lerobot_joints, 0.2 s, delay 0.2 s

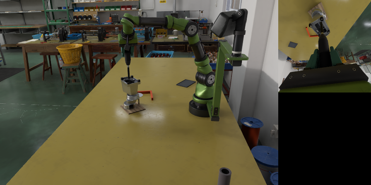R joints -36 20 -17 66 -68 116 50, 436 64 372, 18 -54 -82, 94 33 0, 37. Camera 173 1244 648, 16 -91 -39, -99 -16 -4
{"j1.pos": -36.2, "j2.pos": 19.7, "j3.pos": -16.9, "j4.pos": 66.5, "j5.pos": -68.2, "j6.pos": 116.4, "j7.pos": 49.5, "grip.pos": 39}

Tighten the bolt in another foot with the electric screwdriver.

{"j1.pos": -37.4, "j2.pos": 11.3, "j3.pos": -18.0, "j4.pos": 74.7, "j5.pos": -71.0, "j6.pos": 117.7, "j7.pos": 50.5, "grip.pos": 0}
